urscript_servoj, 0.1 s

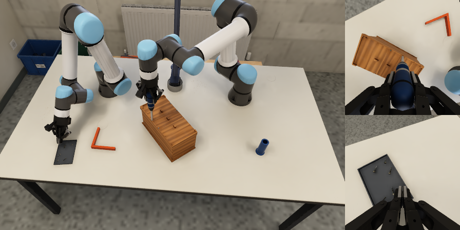R joints -43 13 148 191 80 -17, 496 -586 50, 49 -20 -85, -39 -92 0, 2. L joints 44 14 79 94 90 21, 401 -89 318, 1 -1 -100, -38 -93 1, 34. Camera 1195 72 1197, -62 -5 -78, -8 100 0
servoj([-0.7519, 0.2342, 2.5801, 3.3348, 1.3900, -0.3042]) # right
rq_move(250) # right
servoj([0.7620, 0.2452, 1.3738, 1.6351, 1.5745, 0.3724]) # left
rq_move(155) # left

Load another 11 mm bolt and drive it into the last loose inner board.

servoj([-0.7493, 0.2260, 2.5746, 3.3092, 1.3918, -0.3022]) # right
rq_move(255) # right
servoj([0.7629, 0.2471, 1.3707, 1.6312, 1.5766, 0.3733]) # left
rq_move(183) # left
